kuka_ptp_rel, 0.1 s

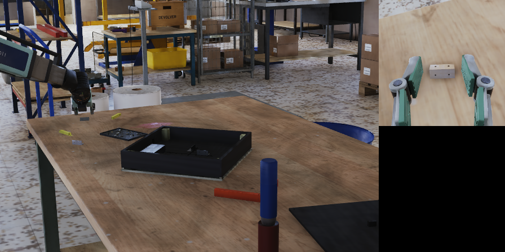R joints -31 66 61 55 59 -39 98, 548 446 41, 21 77 -61, 96 -27 0, 49. Torso joints 685. Base. Camera 32 -1948 583, 36 90 -25, 93 -38 -2

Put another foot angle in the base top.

PTP_REL {A1 0.01, A2 -0.26, A3 0.8, A4 0.8, A5 0.29, A6 0.12, A7 -0.38}
